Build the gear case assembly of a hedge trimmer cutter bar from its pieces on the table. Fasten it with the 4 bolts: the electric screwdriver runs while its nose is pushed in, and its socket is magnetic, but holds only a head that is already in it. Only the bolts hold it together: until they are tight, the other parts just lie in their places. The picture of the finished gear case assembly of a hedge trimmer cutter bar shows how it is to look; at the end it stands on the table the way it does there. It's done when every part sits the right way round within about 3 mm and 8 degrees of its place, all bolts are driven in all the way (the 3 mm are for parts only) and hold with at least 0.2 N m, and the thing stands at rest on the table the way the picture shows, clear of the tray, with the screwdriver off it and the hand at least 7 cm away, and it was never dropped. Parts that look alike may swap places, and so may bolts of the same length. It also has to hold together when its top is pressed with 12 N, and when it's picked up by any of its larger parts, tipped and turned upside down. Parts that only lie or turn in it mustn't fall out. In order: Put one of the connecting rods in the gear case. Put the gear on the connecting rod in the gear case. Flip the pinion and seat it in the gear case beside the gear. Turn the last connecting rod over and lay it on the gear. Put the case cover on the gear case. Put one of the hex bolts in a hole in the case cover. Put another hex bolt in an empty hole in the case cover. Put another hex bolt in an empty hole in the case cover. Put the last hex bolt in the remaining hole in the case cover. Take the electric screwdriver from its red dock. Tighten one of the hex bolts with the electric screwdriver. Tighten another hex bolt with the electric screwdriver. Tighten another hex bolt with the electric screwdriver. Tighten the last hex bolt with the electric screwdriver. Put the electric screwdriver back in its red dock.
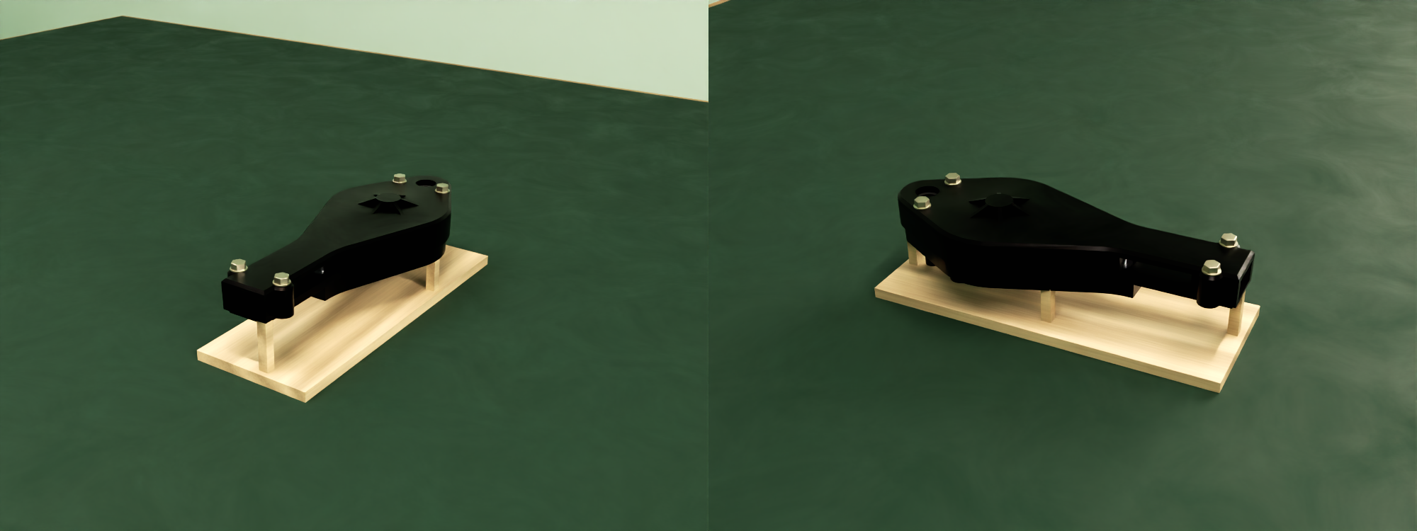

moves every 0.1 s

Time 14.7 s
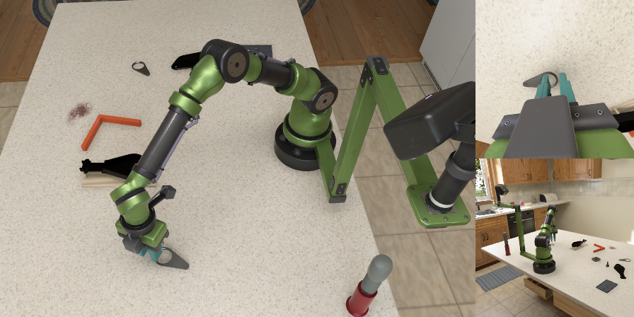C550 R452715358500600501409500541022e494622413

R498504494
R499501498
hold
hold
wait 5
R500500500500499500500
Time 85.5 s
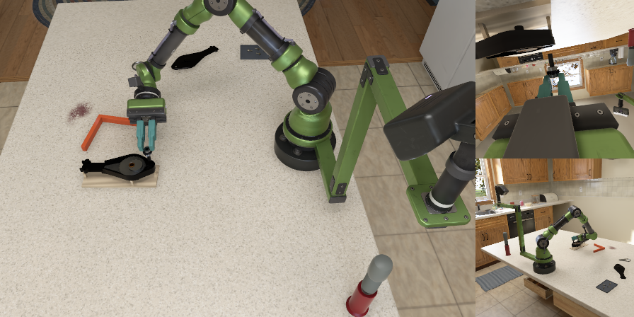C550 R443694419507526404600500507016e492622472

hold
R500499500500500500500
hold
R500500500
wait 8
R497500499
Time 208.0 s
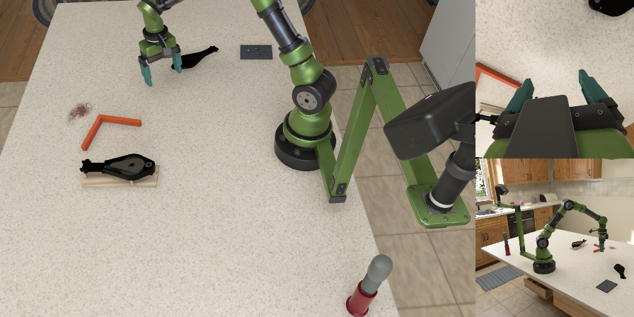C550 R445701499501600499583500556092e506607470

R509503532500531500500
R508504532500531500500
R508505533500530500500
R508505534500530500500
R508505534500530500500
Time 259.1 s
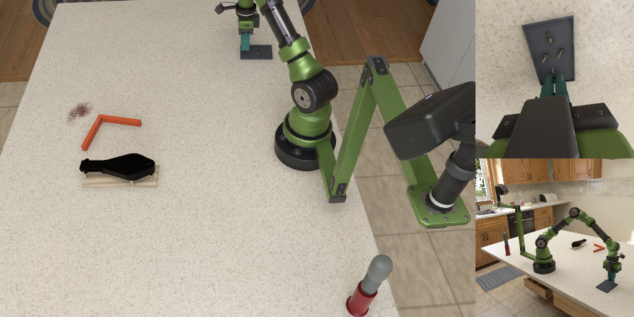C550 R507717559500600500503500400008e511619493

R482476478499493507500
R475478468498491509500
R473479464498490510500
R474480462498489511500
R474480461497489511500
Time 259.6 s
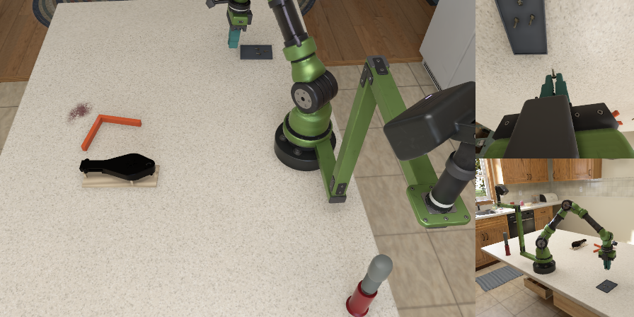C550 R495704542483599497520500402008e518606480

R472480461496489511500
R470480460496489511500
R470482459496488511500
R470484457495488511500
R471487456494488511500
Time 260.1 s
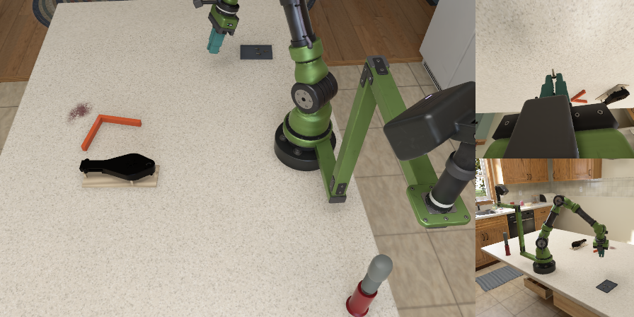C550 R479694520465593484541500409008e524598470

R471491455494488511500
R471493454493488511500
R470494453493488511500
R470495454492488510500
R470496456492488510500
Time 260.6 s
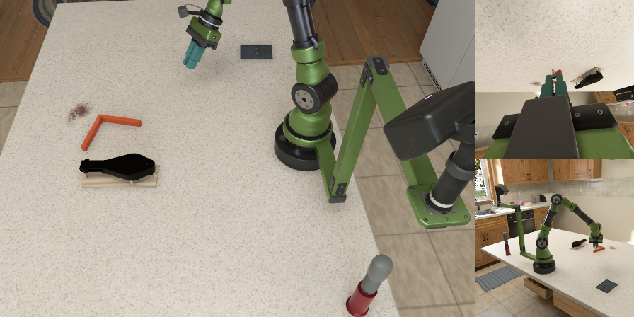C550 R462691495454581464560499420008e525597466

R470497456492488510500
R471498454491488509500
R472499453491488509500
R472501453491488509500
R472502454490488508500
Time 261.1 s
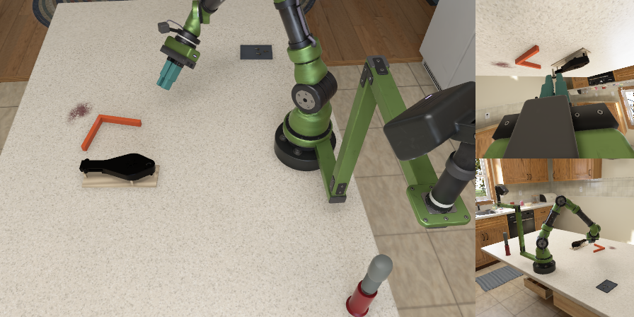C550 R446690470452565441577500436008e518600468

R472502454489488507500
R473502455489488507500
R474505454490488507500e475520511
R474507455489488506500
R475507457489489505500
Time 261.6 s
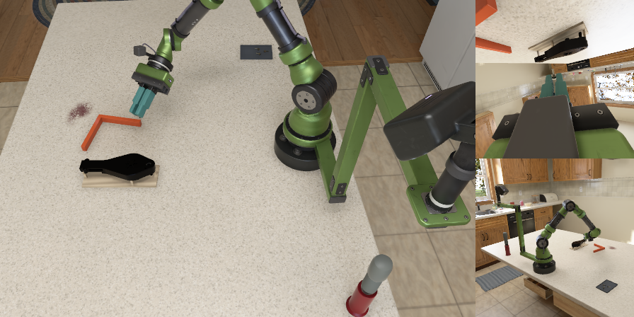C550 R431692445461545420590499456008e504610473

R475507458489489505500
R473508459489489504500
R473509462489489504500
R476509465490490503500
R481507472492492502500
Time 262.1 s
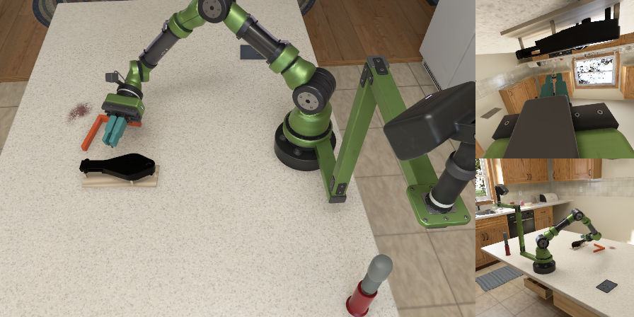C550 R417696424477525406597499476008e487629474

R487505480494495502500
R493503488497497501500
R497502495
R499501499500500500500
hold
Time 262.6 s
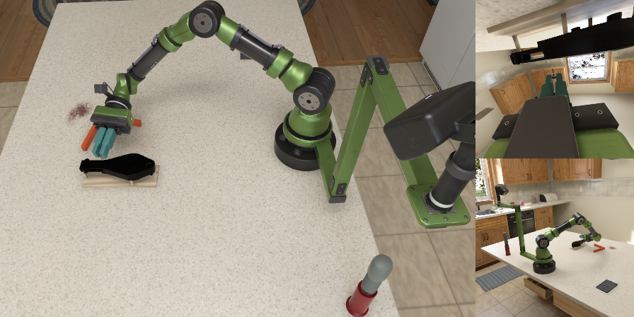C550 R413698418482519403598500482008e482636472

hold
hold
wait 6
R498500499
R491500497
R482501495
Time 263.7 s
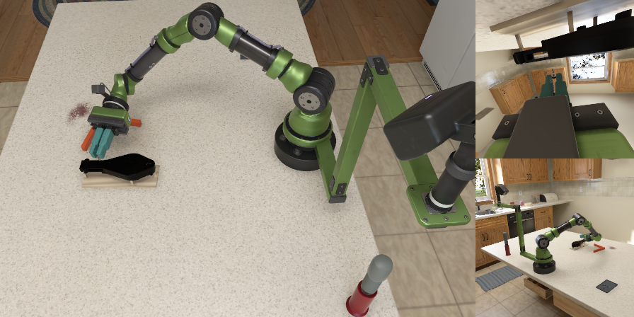C550 R411698417482519403598500482008e482637472

R477502494
R478503493
R483505495
R489507497
R494507499
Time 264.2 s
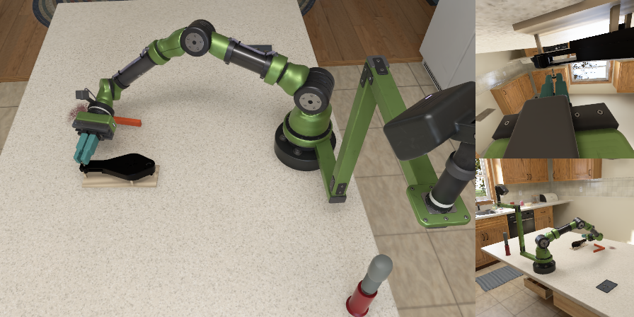C550 R402701414482519403598500482008e477646468

R497506499
R499504500
R501503500
R501502500
hold
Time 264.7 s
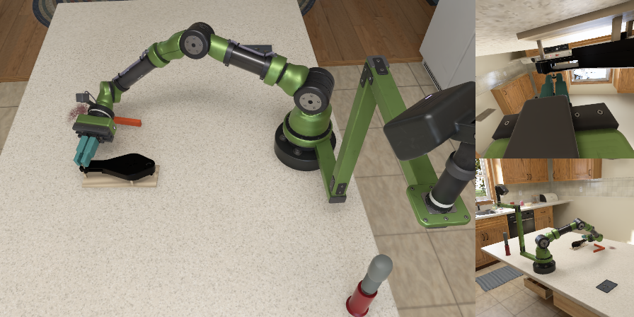C550 R401702414482519404598500482008e476648468

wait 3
R499500500
hold
hold
R500500501
hold
hold
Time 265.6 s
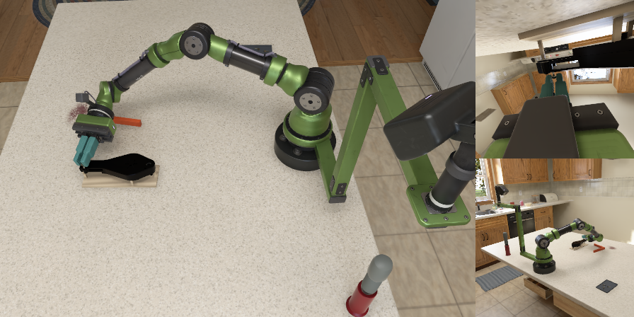C550 R401702415482519404598500482008e476648468

hold
R500502500
R499504500
R499504500
R500504499
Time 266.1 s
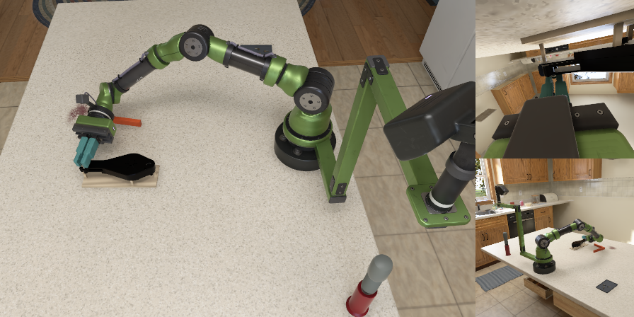C550 R401704415482519404598500482008e476649468

R500504499
R500504499
R500504500
R500504500
R500500500500500500500
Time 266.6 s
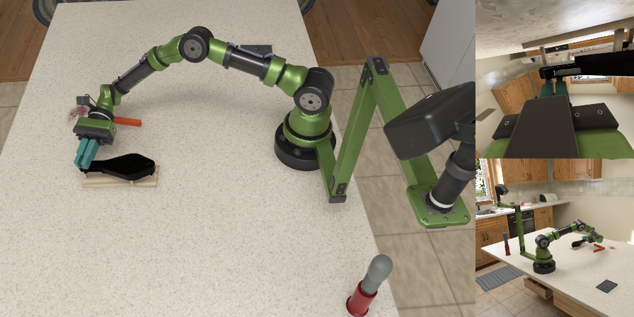C550 R401705414482518403598500482008e475650468

hold
hold
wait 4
R500500500500500500514
R500500500500500500506
hold
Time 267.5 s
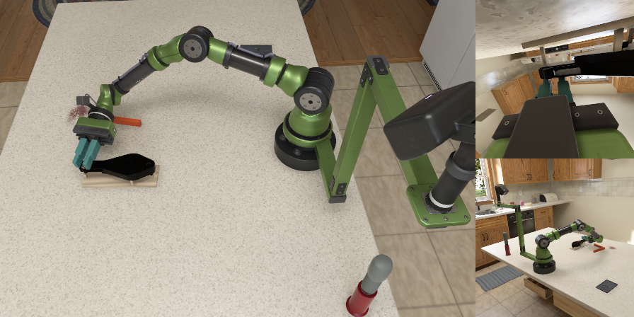C550 R401705414482519403598500482022e476650468

hold
hold
hold
hold
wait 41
R500499500
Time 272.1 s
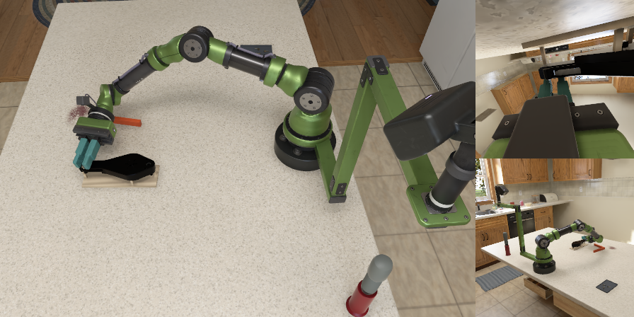C550 R401705414482519403598500482014e476650468

R500495500
R500489501501500500500
R501482504
R507479510502498500500
R519484520506495499500
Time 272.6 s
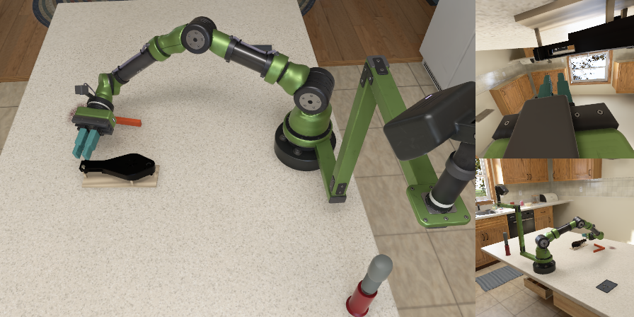C550 R403697417484522404599500484014e477644468

R529489530509492499500
R534492536511491499500
R536493539511490499526
R536493540511490500500
R535493541512490500500
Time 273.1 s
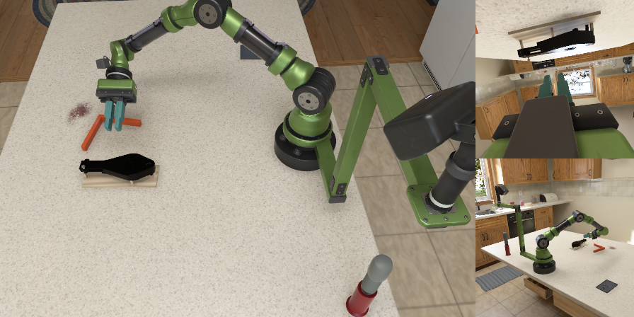C550 R422692437499541409600501500016e486630474

R536493541512489500500
R537494541512489500500
R538497540511490501500
R539499539511490501500
R539499540512489502500
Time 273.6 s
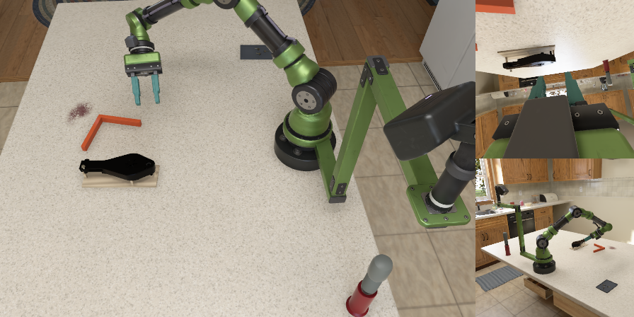C550 R442690459514560421598501518040e496620478

R538499541512489502500
R536501543511490503500
R536503544511490503500
R536503542511490503500
R536502539511489504500
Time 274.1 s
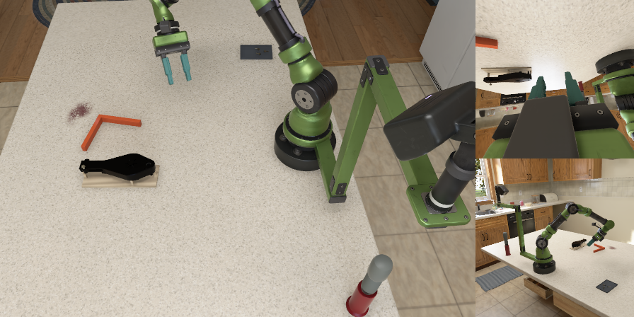C550 R462691481523576439593501536040e506612480

R538501540511489504500
R538501541511490504500
R536502542511490505500
R534504542510490506500
R533506541510490506500e512492497
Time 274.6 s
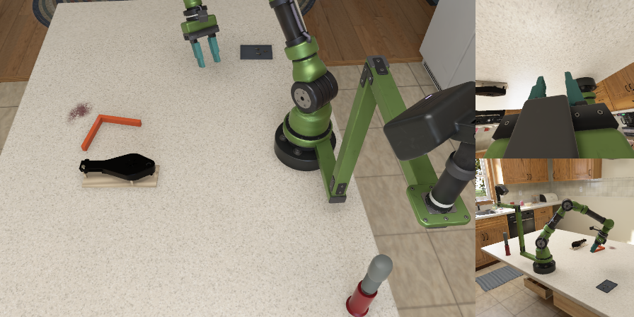C550 R482692504524588460585501553040e517606479

R533509541510491506500e507494494
R533511539510491506500
R533513538509490506500e507496499
R531513539509491507500e504498500
R530515539509491507500e500501502
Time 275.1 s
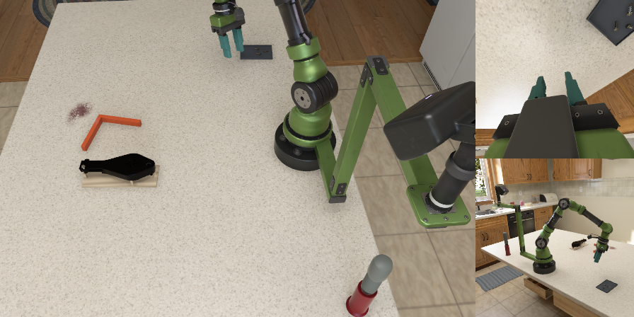C550 R499699525518596479574501567040e520603478

R531517539508491507500e500503505
R530519538508491508500e499505509
R530522536508491508500e497508512
R528523534507492507500e495511515
R525521532506493507500e495513517
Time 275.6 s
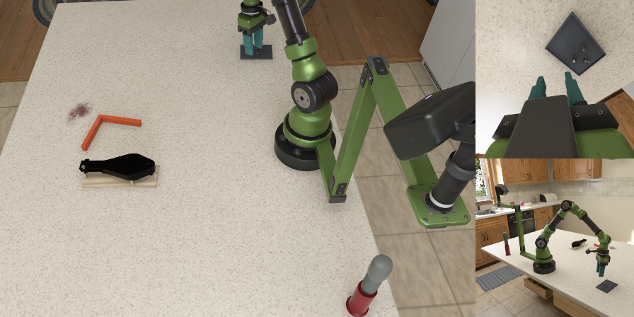C550 R516710545506600494562501578040e519607484

R522518527506493506500e496512515
R516513520505495504500e497510511
R510508512503497503500e498507507
hold
R501501501
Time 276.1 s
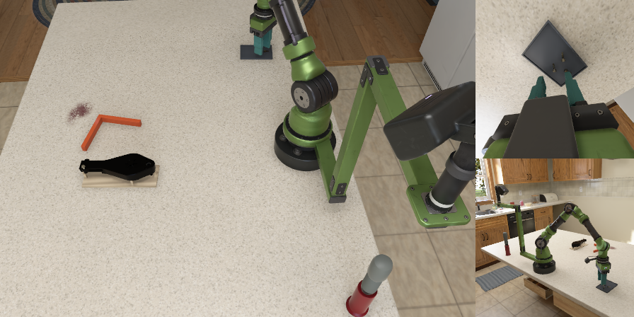C550 R522715552500600500557500582040e518612489

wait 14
R500500500500500500475
R500502500
R500504500
R500506500e494504501
R500506500
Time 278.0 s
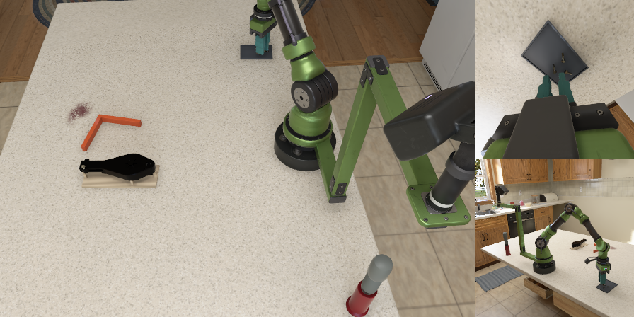C550 R522716552500600500557500582015e517613490

R500505500
R501505500e494505502
R500505501
R500505501e493505501
R500504500
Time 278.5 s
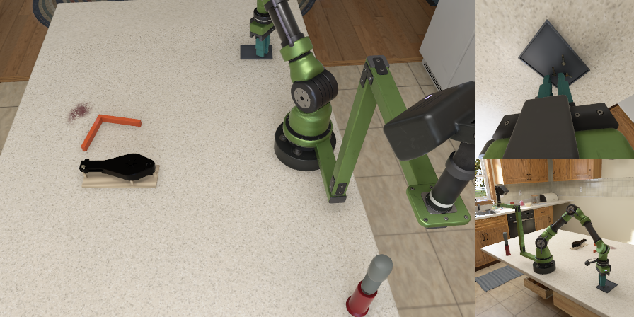C550 R522719553500600500557500582015e514615491

R500504500
R500504501
R500504501
R500500500
hold
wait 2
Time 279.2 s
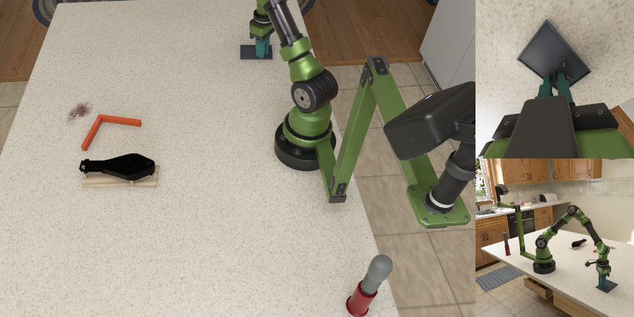C550 R522720553500600500557500582015e513616491

hold
hold
R500500501500500500485
hold
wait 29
R500499500
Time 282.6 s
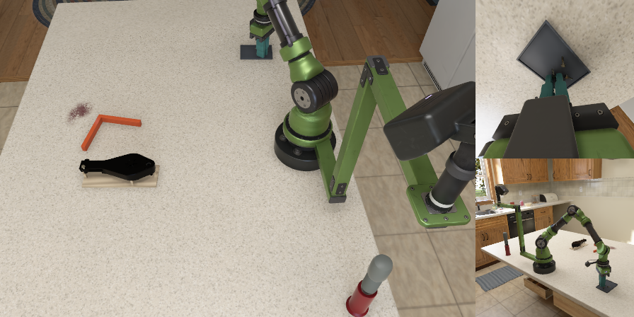C550 R522720553500600500557500582008e513616491

R500495500
R500489499
R498482497499500499500
R493478490498503498500
R485478479496506495500
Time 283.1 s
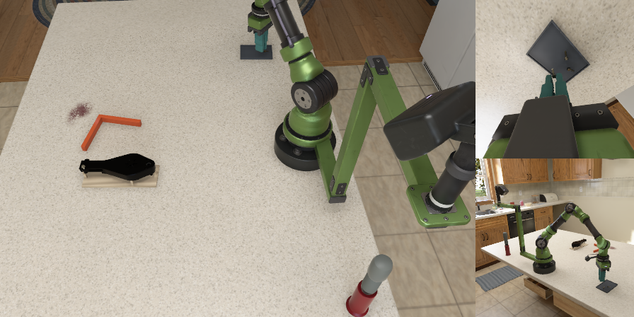C550 R520712550502600498560500580008e514612487

R478479470494509493500
R474477467493511492500
R472476465492511492500
R472477463491511492500
R472480461491512492500
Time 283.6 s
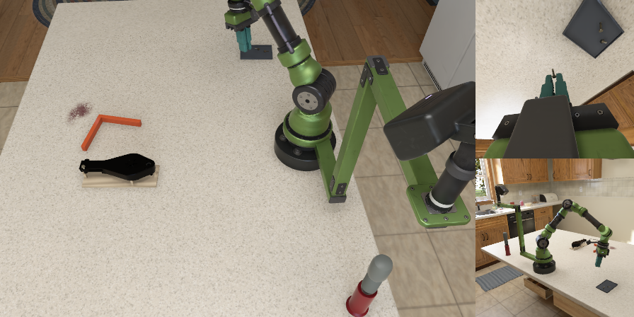C550 R505700531515597483574500567008e507608473

R471482460490512492500
R470485459490512493500
R468487459489513493500e488504487
R466489459489513493500
R466491458489513494500
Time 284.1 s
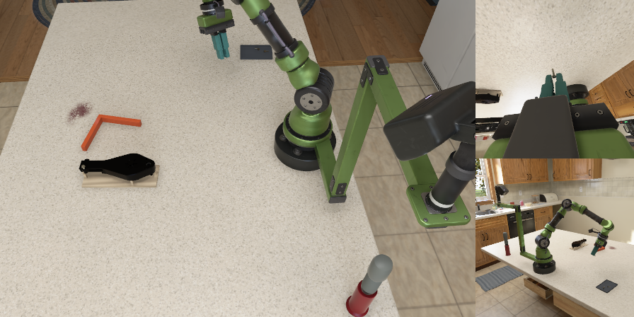C550 R490693511521591464587500550008e502609465

R467494456488513495500
R466496456488513495500
R466497457488512496500
R466497459488512497500
R467498460487513497500
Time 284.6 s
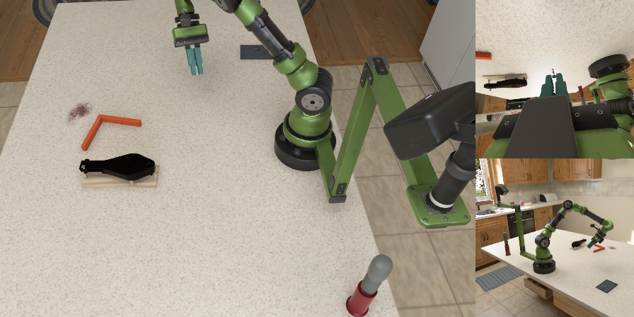C550 R470690486516577438597501525008e497612461

R467499459487513497500
R467500459487513498500e488509489
R467500460488513499500
R467501460488513500500
R467503458487513500500
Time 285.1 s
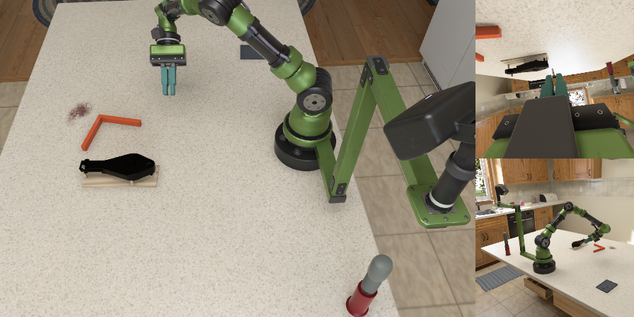C550 R453690466502562421600501504008e491616456

R466504458487513500500
R464504461488513501500
R464505463488513502500
R464505463488513502500e487517477
R465506462488513503500
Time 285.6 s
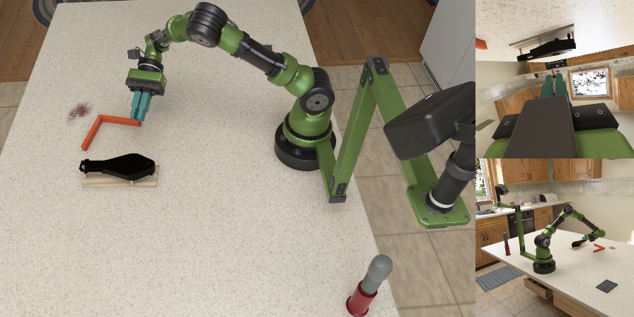C550 R432693442480539410598500478008e484624446

R465508462489513504500
R466509465489512504500
R469509468490511503500
R475508474492509503500
R482506483495507502500
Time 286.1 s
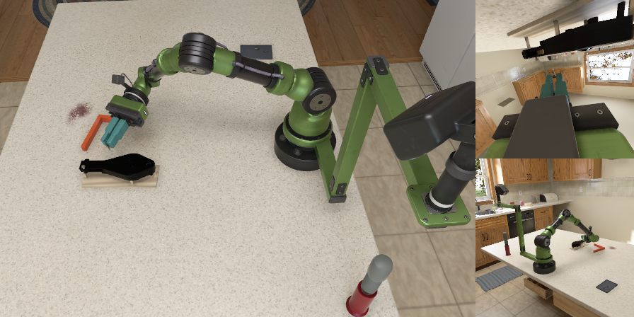C550 R416697425461521410592500460008e479633434

R489503491497505502500
hold
hold
hold
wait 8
R499500500
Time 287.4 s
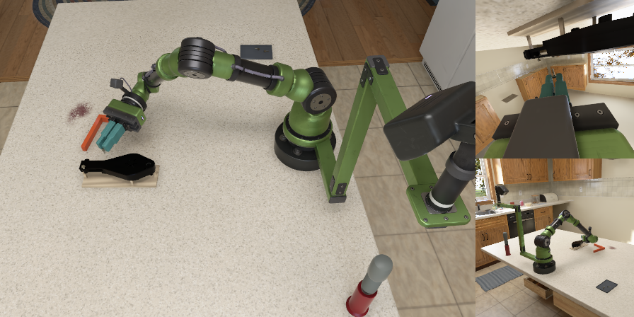C550 R414697424458519411590500457008e479635432

R492501499
R483501499e495513497
R476501499
R474501498
R478503499
